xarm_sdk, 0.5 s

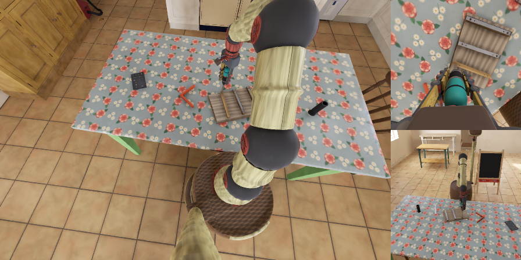R 585 -198 933, 1 -1 -100, -96 -27 0, 34. Base. Camera 35 170 1632, 38 -13 -92, -31 -95 0
arm.set_servo_cartesian([585.3, -197.9, 933.3, -179.7, -0.9, -74.5])
arm.set_gripper_position(217)
base.move(0.0, 0.0, 0.0)

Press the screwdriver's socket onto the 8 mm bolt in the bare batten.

arm.set_servo_cartesian([585.7, -192.1, 934.8, -179.8, -0.9, -72.4])
arm.set_gripper_position(0)
base.move(-0.1, -0.2, 0.0)
